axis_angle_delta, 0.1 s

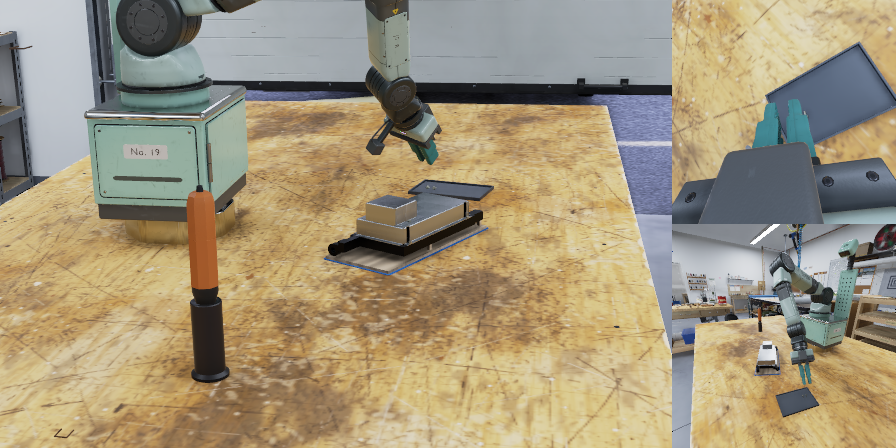R 415 297 75, 23 64 -73, 85 -50 -17, 11. Camera 637 -1728 570, -19 94 -30, 98 19 -2

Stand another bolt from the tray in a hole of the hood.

position: 0.2 -0.1 -0.3; rotation: -0.30 0.68 -0.67 9.6
